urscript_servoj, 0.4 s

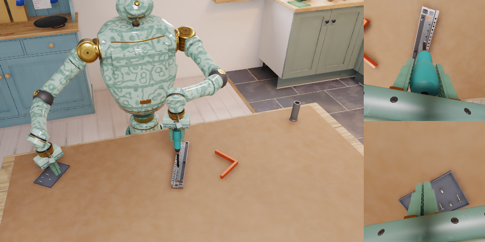R joints 19 52 -11 86 96 -110 5, 421 -464 58, 0 12 -99, 57 -82 -10, 2. L joints 79 19 -73 84 115 -123 84, 516 77 206, 1 0 -100, -35 -94 -1, 37. Torso joints 343. Base. Camera 1577 -176 1108, -78 20 -60, 26 97 -1
servoj([0.3271, 0.9140, -0.1975, 1.5038, 1.6703, -1.9204, 0.0842]) # right
rq_move(251) # right
servoj([1.3740, 0.3250, -1.2673, 1.4675, 1.9989, -2.1484, 1.4639]) # left
rq_move(169) # left
set_torso([0.343])
set_base([0.000, 0.000, 0.0000])

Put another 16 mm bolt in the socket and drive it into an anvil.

servoj([0.2697, 0.9151, -0.2219, 1.5825, 1.8325, -1.8387, 0.6725]) # right
rq_move(248) # right
servoj([1.3956, 0.3366, -1.2514, 1.6223, 2.0498, -2.0845, 1.5732]) # left
rq_move(192) # left
set_base([0.000, 0.000, -0.0002])
